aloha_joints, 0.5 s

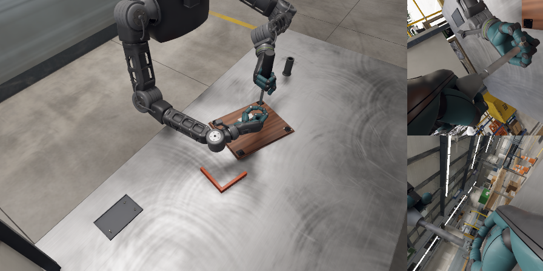R joints 14 13 -12 79 119 -62 2, 536 -62 181, -30 92 24, 95 31 2, 0, tips 18 39 106, 20 52 107, 7 45 63, -11 43 55. L joints 66 25 -70 107 33 -46 -57, 601 -83 317, 96 -15 -22, 22 92 32, 0, tips 37 -65 102, 19 -35 72, 5 -34 71, -9 -30 68. Torso joints 331. Base. Camera 936 -801 962, -45 47 -76, 72 69 0
[1.149, 0.441, -1.219, 1.864, 0.571, -0.805, -1.001, 0.00, 0.037, -0.065, 0.102, 0.019, -0.035, 0.072, 0.005, -0.034, 0.071, -0.009, -0.030, 0.068, 0.245, 0.233, -0.212, 1.382, 2.074, -1.075, 0.030, 0.00, 0.018, 0.039, 0.106, 0.020, 0.052, 0.107, 0.007, 0.045, 0.063, -0.011, 0.043, 0.055, 0.331, 0.000, 0.000, 0.000]

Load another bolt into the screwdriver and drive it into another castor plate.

[1.151, 0.447, -1.232, 1.869, 0.567, -0.801, -0.986, 0.00, 0.034, -0.071, 0.099, 0.021, -0.043, 0.056, 0.006, -0.044, 0.053, -0.010, -0.042, 0.049, 0.245, 0.235, -0.212, 1.386, 2.073, -1.074, 0.034, 0.00, 0.019, 0.043, 0.105, 0.020, 0.048, 0.105, 0.007, 0.044, 0.064, -0.011, 0.043, 0.055, 0.331, 0.000, 0.000, 0.000]
